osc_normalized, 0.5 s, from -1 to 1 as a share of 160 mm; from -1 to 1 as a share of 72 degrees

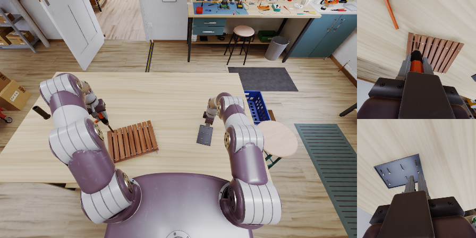R 562 -187 824, 0 0 -100, 95 -30 0, 12. L 488 448 993, -1 -1 -100, 33 -94 0, 31. Base. Camera 16 3 1709, 55 1 -83, 2 -100 0

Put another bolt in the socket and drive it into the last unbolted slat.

[0.000, 0.000, 0.000, 0.000, 0.000, 0.000, 0.74, -0.026, -0.012, -0.028, 0.000, 0.000, 0.000, 1.00, 0.000, 0.000, 0.000]
